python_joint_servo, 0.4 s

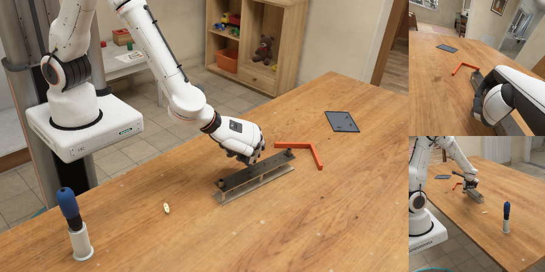R joints -16 23 121 -80 -37 89, 543 302 55, -13 31 -94, 75 65 11, 0, tips 24 57 154, 26 76 157, 9 62 97, -14 58 86, -31 57 78. Torso joints 448. Base. Camera 1120 -405 717, -61 57 -55, 68 74 1
arm.servo_j([-0.272, 0.399, 2.115, -1.393, -0.644, 1.561])
arm.gripper.move(0.000)
arm.move_thumb(0.024, 0.057, 0.154)
arm.move_index(0.026, 0.076, 0.157)
arm.move_middle(0.009, 0.062, 0.097)
arm.move_ring(-0.014, 0.058, 0.086)
arm.move_little(-0.031, 0.057, 0.078)
torso.move(0.448)
base.move(0.000, 0.000, 0.000)

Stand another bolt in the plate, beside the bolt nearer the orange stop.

arm.servo_j([-0.367, 0.334, 2.156, -1.244, -0.327, 1.538])
arm.gripper.move(0.001)
arm.move_thumb(0.025, 0.059, 0.154)
arm.move_index(0.026, 0.075, 0.157)
arm.move_little(-0.030, 0.057, 0.079)
